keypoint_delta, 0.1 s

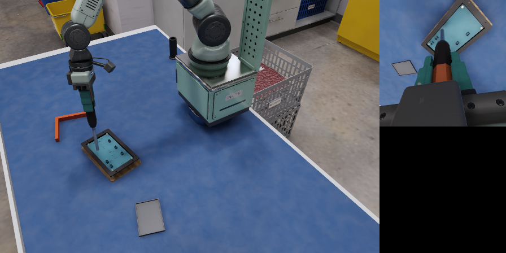R -326 614 746, 0 97 -23, -9 23 97, 27. Camera 1602, 0 69 72, 100 0 0

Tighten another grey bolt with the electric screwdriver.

R464480492497515561503497509
